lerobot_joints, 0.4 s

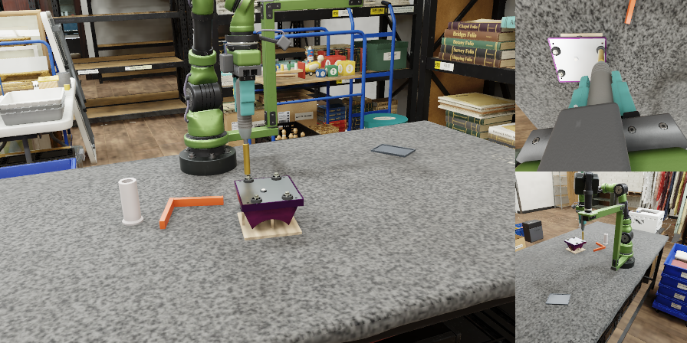R joints -8 9 -7 95 -27 91 64, 381 5 252, 0 -2 -100, -100 0 0, 31. Camera 1345 -289 467, -89 29 -34, 33 94 -4
{"j1.pos": -7.8, "j2.pos": 8.8, "j3.pos": -7.0, "j4.pos": 95.4, "j5.pos": -27.1, "j6.pos": 90.7, "j7.pos": 64.0, "grip.pos": 33}

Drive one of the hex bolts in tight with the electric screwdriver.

{"j1.pos": -8.0, "j2.pos": 8.7, "j3.pos": -6.9, "j4.pos": 96.8, "j5.pos": -26.4, "j6.pos": 88.7, "j7.pos": 65.4, "grip.pos": 0}
